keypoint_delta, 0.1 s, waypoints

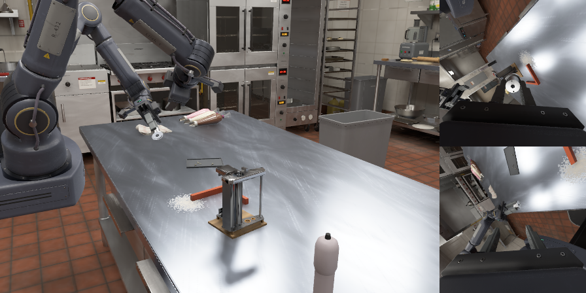R -138 191 1097, -38 54 75, -13 77 -62, 56. L -222 338 1278, 39 48 -79, 30 74 60, 29. Base. Camera 529, 0 30 96, 100 0 0

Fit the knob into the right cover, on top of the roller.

R493523514511473510476468519 L513495466495467477513509513 B500501500
